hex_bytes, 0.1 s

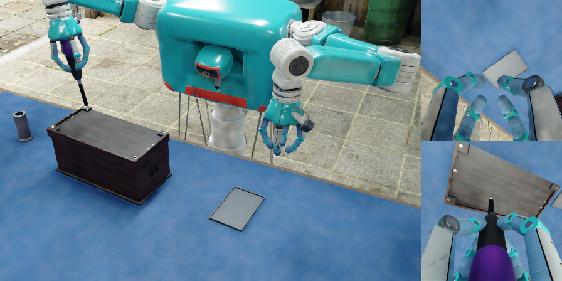R -356 507 1096, 17 97 -15, 58 -22 -78, 22, tips 0 -18 122, 18 0 122, 0 18 122, -17 0 122. L 159 585 839, -1 100 1, -38 0 -93, 24, tips 0 19 123, 19 0 123, 0 -19 123, -19 0 123. Base. Camera 837, 0 56 83, 100 0 0

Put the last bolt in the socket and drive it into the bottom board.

79776883888F7D2871F0C8008008008008008008008008007F480080D80C804802800800800CEE800800800800800800800800800800800800800800800
